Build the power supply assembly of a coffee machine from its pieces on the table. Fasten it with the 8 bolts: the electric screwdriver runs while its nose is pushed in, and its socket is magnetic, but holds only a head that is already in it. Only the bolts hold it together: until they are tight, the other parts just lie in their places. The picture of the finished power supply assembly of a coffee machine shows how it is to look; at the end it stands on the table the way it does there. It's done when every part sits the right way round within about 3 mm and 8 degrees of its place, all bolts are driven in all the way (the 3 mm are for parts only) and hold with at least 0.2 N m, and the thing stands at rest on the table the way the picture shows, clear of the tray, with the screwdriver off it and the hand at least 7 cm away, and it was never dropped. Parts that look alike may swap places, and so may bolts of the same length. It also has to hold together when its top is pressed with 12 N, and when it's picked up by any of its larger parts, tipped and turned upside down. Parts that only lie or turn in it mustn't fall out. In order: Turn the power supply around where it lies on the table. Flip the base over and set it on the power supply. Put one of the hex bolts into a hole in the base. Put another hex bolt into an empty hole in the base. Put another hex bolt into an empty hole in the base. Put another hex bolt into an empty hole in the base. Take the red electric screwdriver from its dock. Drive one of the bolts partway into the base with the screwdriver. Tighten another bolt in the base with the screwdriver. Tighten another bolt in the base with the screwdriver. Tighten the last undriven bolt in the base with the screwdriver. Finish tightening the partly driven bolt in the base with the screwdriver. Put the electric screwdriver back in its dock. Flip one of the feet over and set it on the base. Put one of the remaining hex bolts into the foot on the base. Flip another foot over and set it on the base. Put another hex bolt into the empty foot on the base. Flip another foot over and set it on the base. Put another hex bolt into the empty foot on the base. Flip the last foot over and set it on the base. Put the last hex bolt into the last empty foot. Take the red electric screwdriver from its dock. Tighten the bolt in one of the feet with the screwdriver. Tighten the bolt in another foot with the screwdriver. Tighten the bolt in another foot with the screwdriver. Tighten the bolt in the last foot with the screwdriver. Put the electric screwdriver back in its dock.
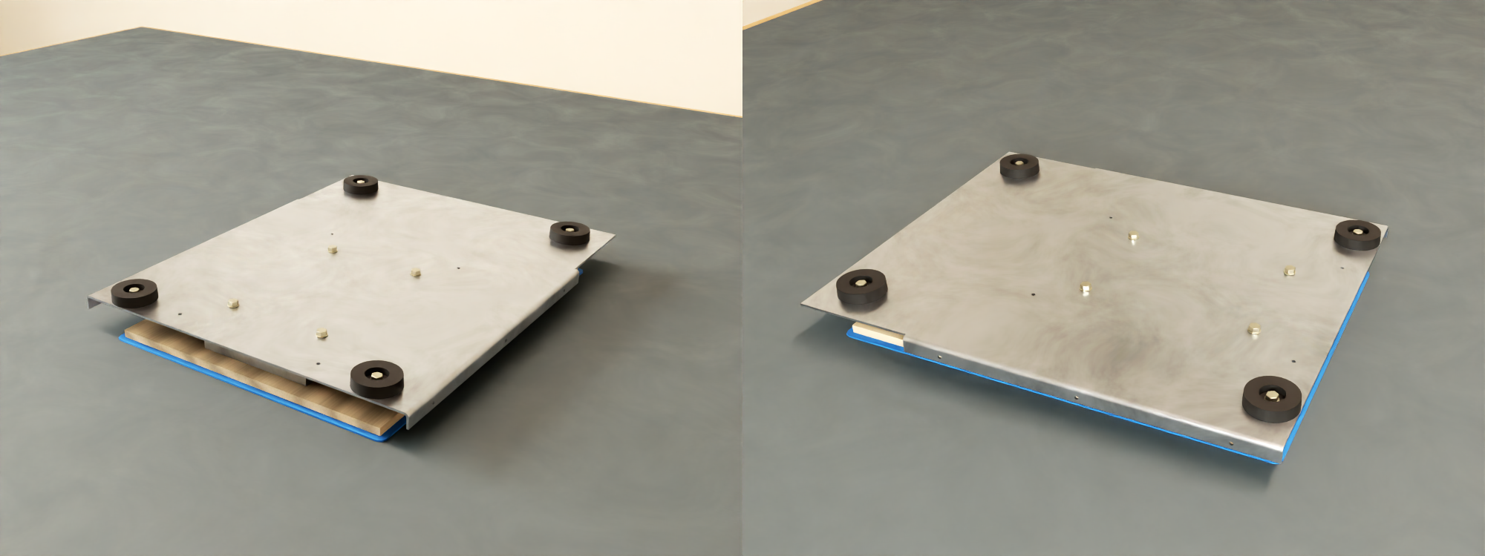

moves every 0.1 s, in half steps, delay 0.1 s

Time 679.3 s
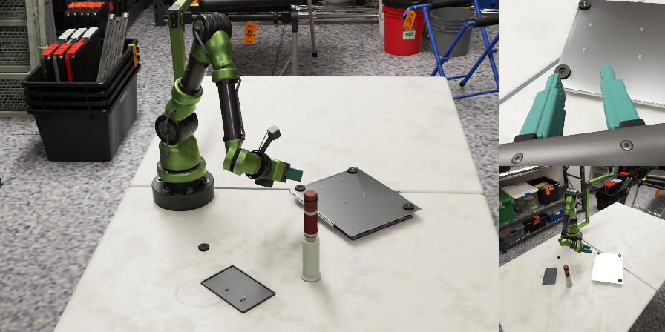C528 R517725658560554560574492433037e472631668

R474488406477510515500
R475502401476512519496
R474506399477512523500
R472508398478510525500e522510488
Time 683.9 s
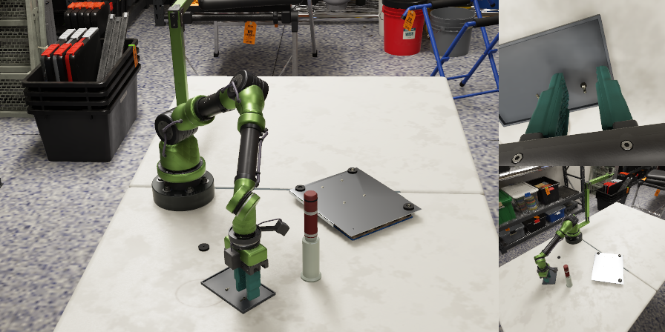C528 R488751573500600500558500419030e492660643

hold
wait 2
R500502500
R500508500
R502514501500502500500
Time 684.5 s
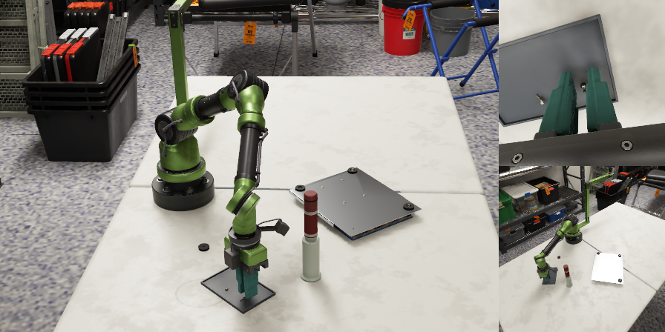C528 R488751573500600500558500419014e492660643

R502514501
R502510501e508510500
R500506500
hold
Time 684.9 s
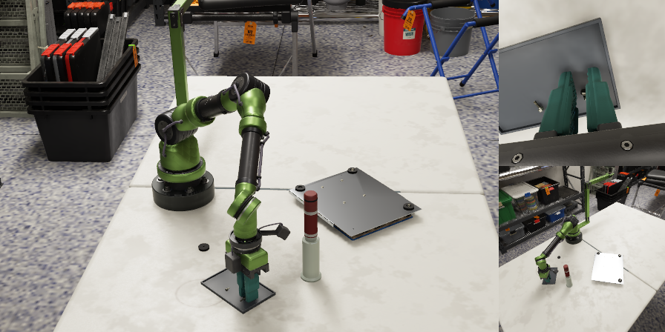C528 R488753573500600500558500418014e493662643

R498502499
R500502500500500500486
R500500500
hold
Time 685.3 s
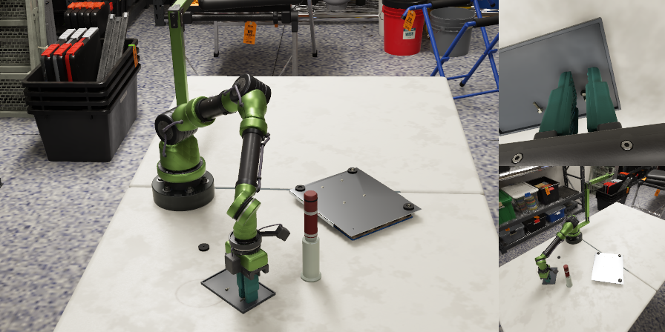C528 R488754573500600500558500418014e493662643

hold
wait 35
R500492500
R501482502
R506474515503498497500
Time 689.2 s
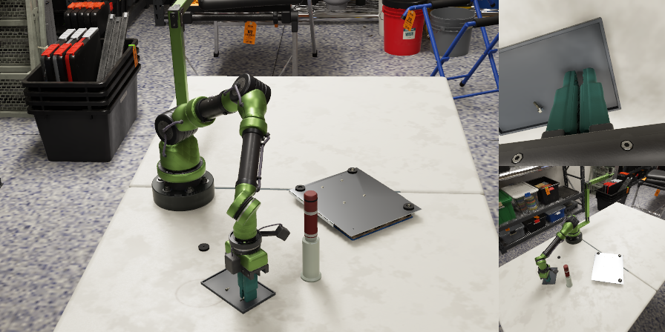C528 R488753573500600500558500418006e493662643

R512470530508496492500
R521476554512496484500
R528486577516494477500
R534492592520492474500
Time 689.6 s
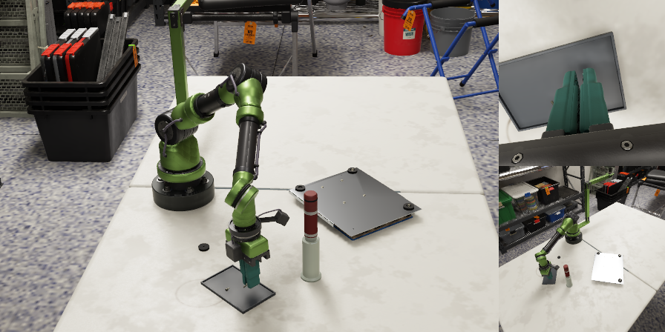C528 R491748580507600505559500420006e491655647

R536492598524492473500
R534492599525492472500
R531492597525492472500
R531488595526492474500
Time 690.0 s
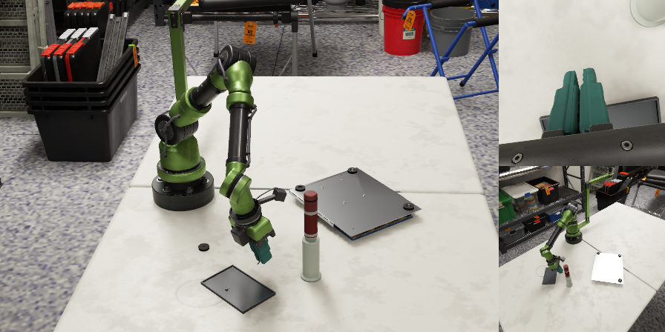C528 R498746601526594521564500423006e485646652

R533486597526490474500
R533488597526492474500
R533492595526492474500
R533492597526492474500
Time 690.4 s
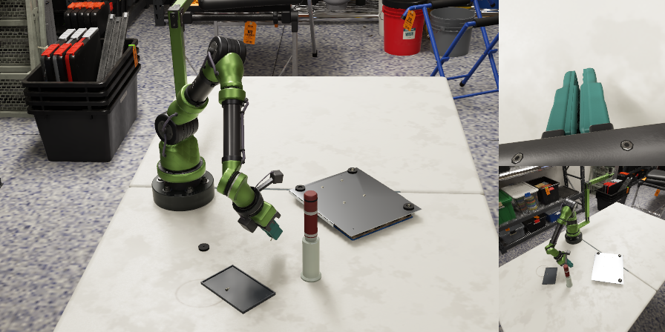C528 R506743622542581540569500428006e480641654

R532490599526492474500
R531490597527492476500e504502501
R531490597527492476500
R529488598527492476500
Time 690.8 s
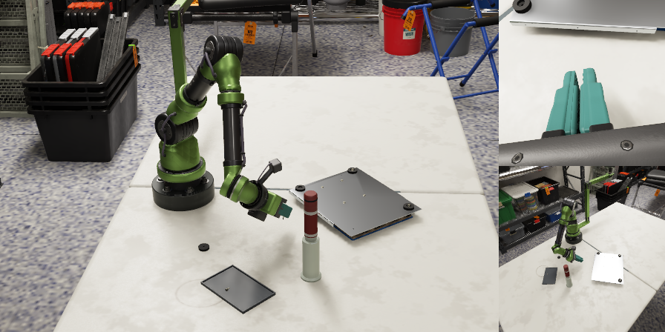C528 R513741644553563557573500432006e479640654

R527484596529492477500
R527482596529490477500
R528484594527490478500
R523488581524492483500
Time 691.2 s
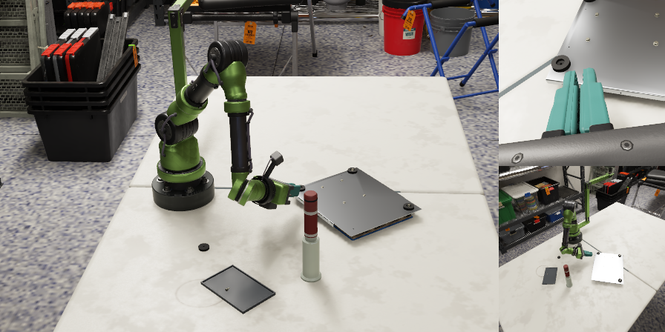C528 R520738666558539572578500437006e482643653

R514490567519494486500
R508504543512496490500
R504522522507498496500
R500524506
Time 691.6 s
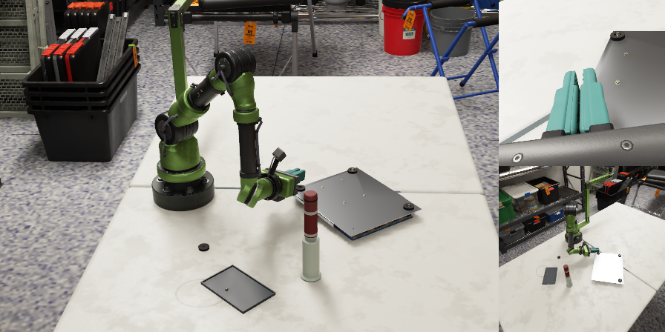C528 R524737680558521579581500441006e486648650

R498518501
R499512498
R500508500
hold
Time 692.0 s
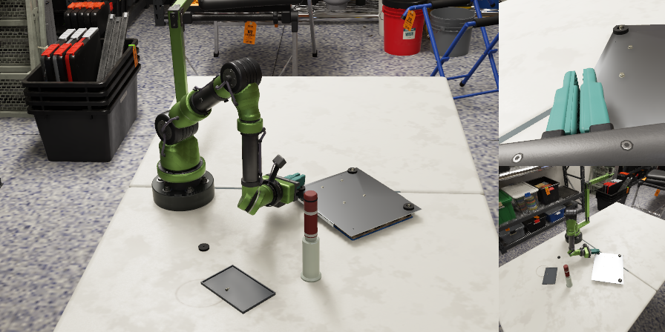C528 R524741681558520579581500441006e488652647

hold
hold
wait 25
R500504500
hold
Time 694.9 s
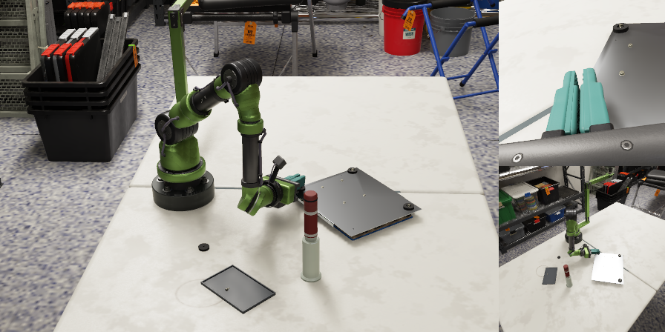C528 R524741681558520579581500441006e489653647

R502504499
R502504499
hold
R499502498
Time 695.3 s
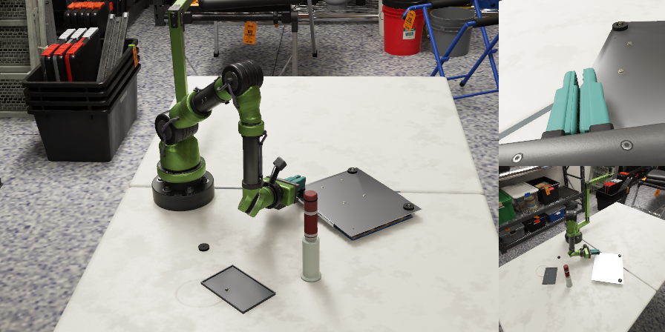C528 R524742681558520579581500441006e489653647

hold
R502502499
hold
R502500499
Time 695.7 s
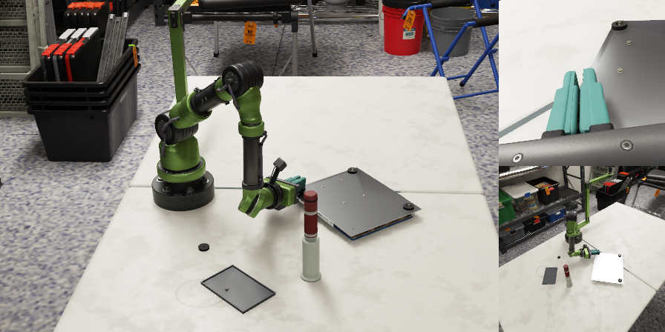C528 R524743681558520579581500441006e489654647

R500498500
R499498502
hold
hold
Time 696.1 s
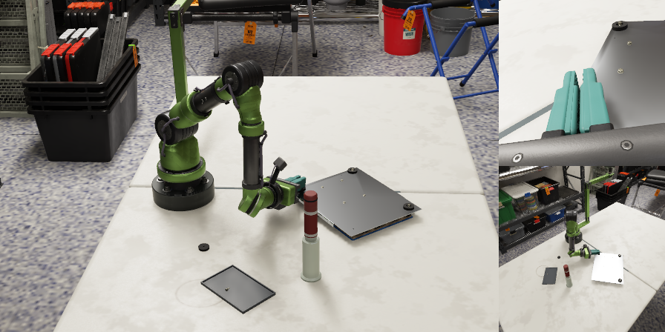C528 R524742681558520579581500441006e489654647

R498500501
R498500499
hold
R501500498
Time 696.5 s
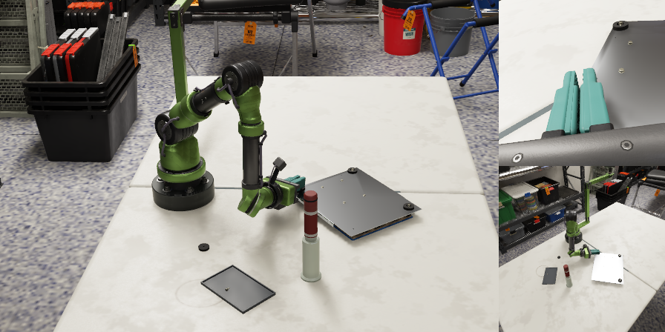C528 R524742681558520579581500441006e489654647

hold
R502502499
hold
hold
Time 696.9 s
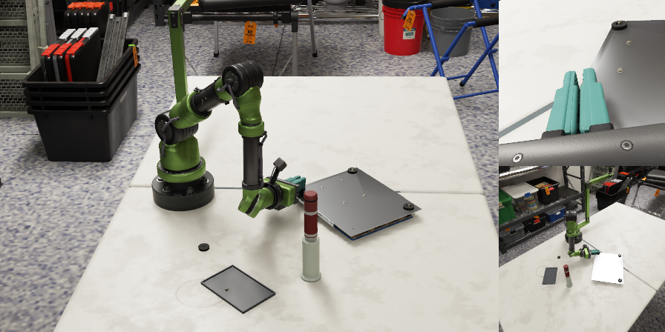C528 R524743681558520579581500441006e489654646

R498500501
hold
hold
R500502500
hold
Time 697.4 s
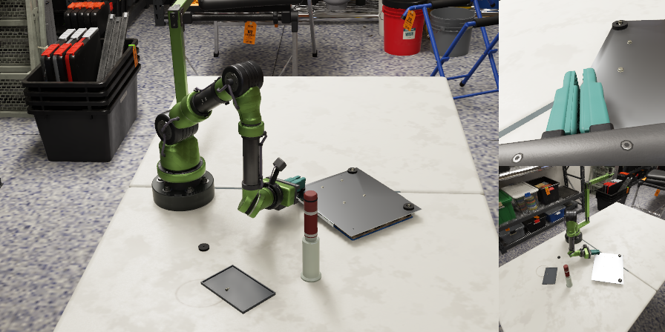C528 R524743681558520579581500441006e489654646

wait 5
R500500500500500500524
hold
hold
hold
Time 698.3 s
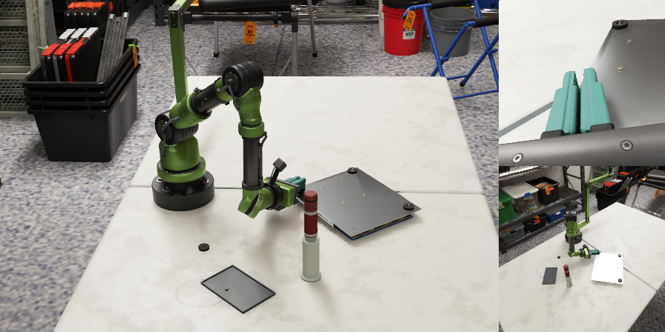C528 R524743681558520579581500441014e489654646

hold
hold
hold
hold
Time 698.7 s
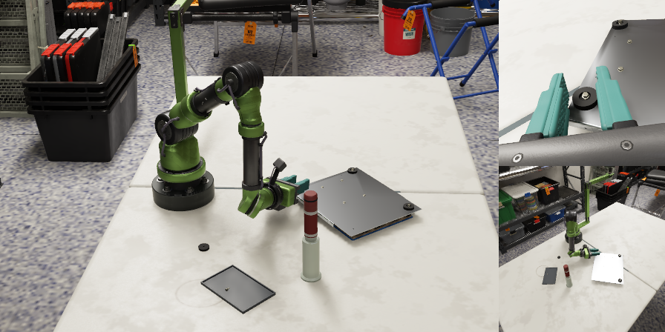C528 R524743681558520579581500441030e489654646

hold
hold
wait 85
R500496500
R499486498
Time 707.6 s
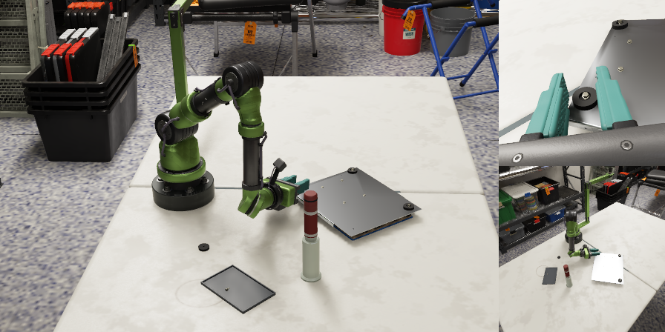C528 R524743681558520579581500441030e489654646

R496474495
R493460490
R489456484498502501500
R484472480491504507500
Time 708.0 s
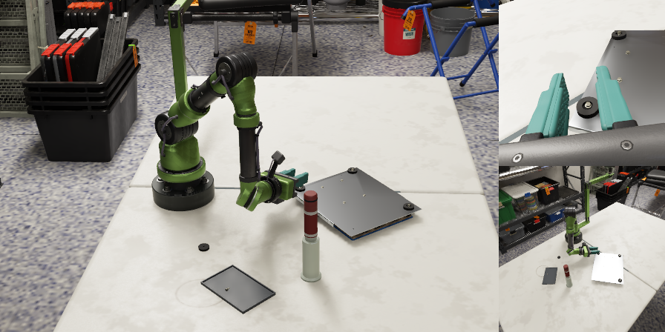C528 R523736679558520579581500441030e486649649

R479492477483506513500
R477504475478508517500
R475512472474508520500
R473514470473510522500
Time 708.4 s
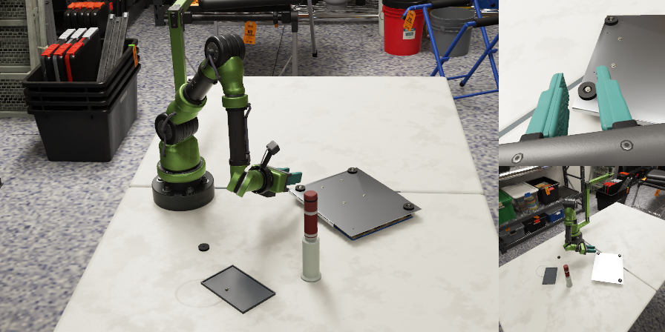C528 R518734674559537572577500436030e479640656

R473512470473510524500
R473510470473510524500
R473510470473510524500
R473508470475510523500
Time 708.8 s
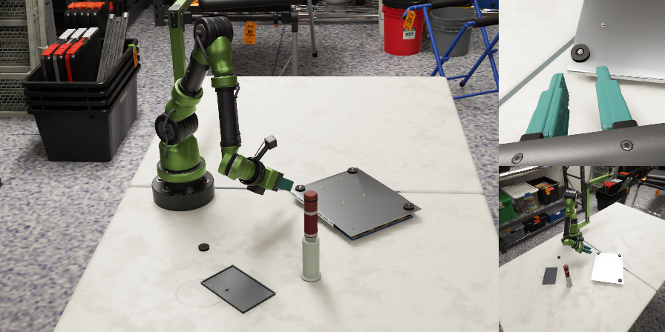C528 R512737667555561557572500430030e473632666

R471508471475510523500
R469508469476510525500
R469508471476510525500
R469510471476510527500
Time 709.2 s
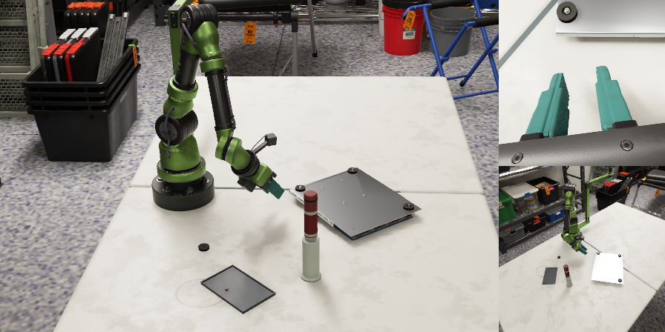C528 R505739660546579540566500425030e464627674

R469510469476510527500
R468508467478510527500
R468506467479510529500
R468506467479510529500
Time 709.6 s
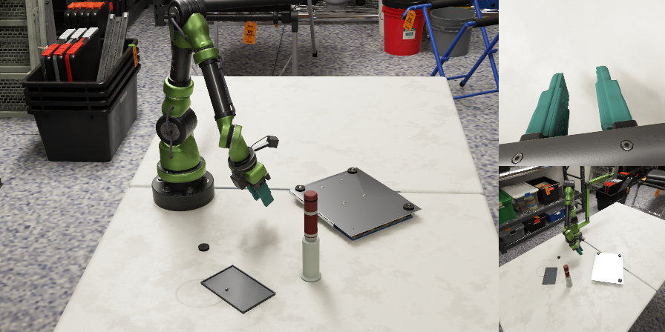C528 R498740654530593523560500420030e457625680

R468506467479510529509
R466506468479510529500
R466504468481510528514
R464504468481512530500
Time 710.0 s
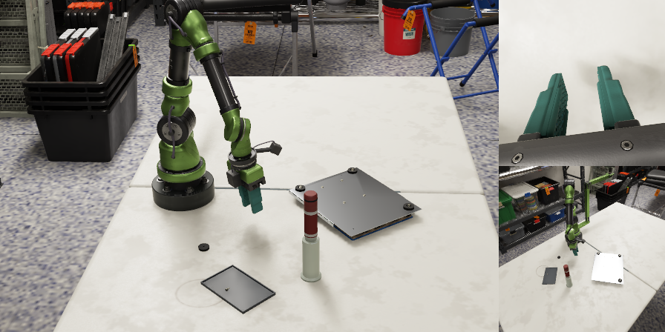C528 R491742647510599506554500416040e455624682

R462504469481512530500
R464502468481510530500
R465502470482510532500
R465502472484510531500
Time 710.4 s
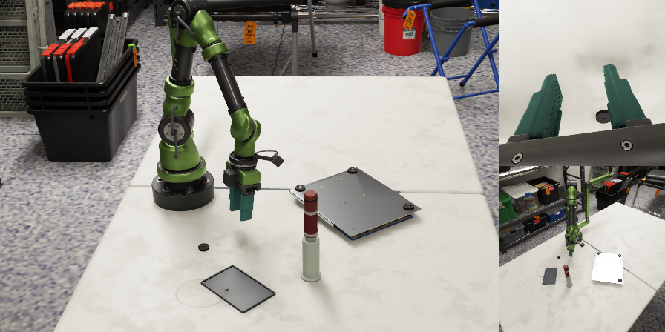C528 R483742640487599493547500412044e459625683

R467502470484510531500
R467502470484510531500
R465500470486510531500e568526514
R464498475486510531500
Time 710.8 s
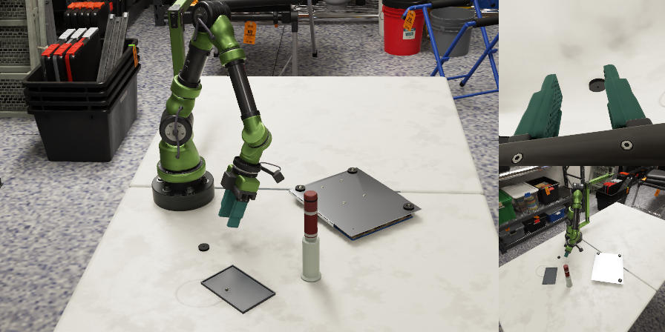C528 R475743633462591484540500408044e471628684

R464498477486510533500
R464498477486510533500
R466498476488510532500
R464498477488510532500
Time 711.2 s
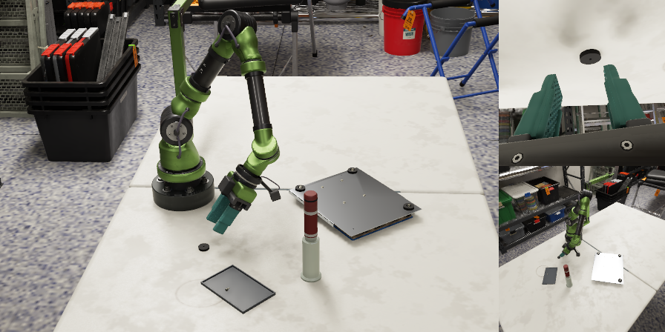C528 R466742627437575479532500405044e490638687

R465500479490508532500
R472502481491506527500
R482506486493506521500
R492512492497504511500
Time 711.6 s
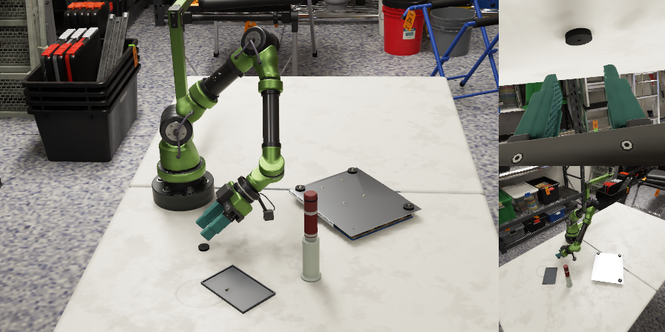C528 R460743624423560479527500404044e500647686

R497518497
R499512498
R500504500
hold
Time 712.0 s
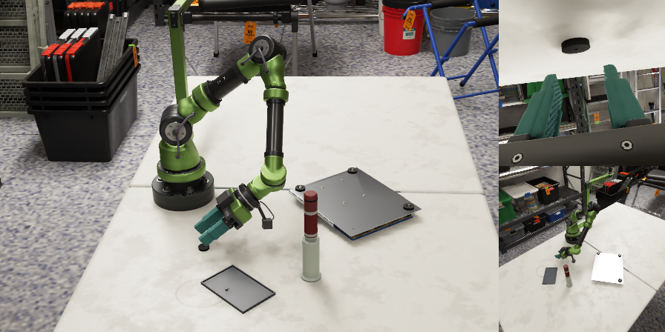C528 R459745623421557479526500403044e504652685

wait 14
R500508500
R500516500
R500522500
R502526501500500500496
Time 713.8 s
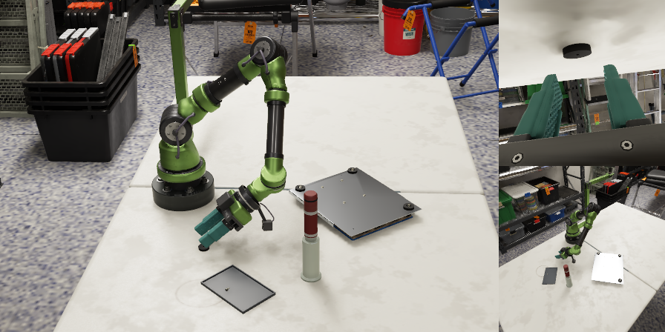C528 R459747623421557479526500403044e505654684

R502522501
R502514499
R499506498
hold
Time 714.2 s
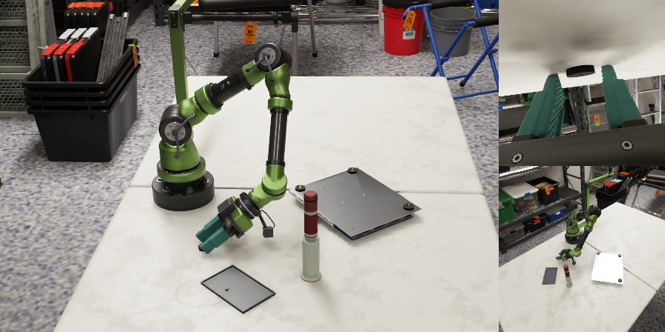C528 R459752623421557479526500403040e508657683

R500502500500500500496
hold
R500502500500500500496
hold
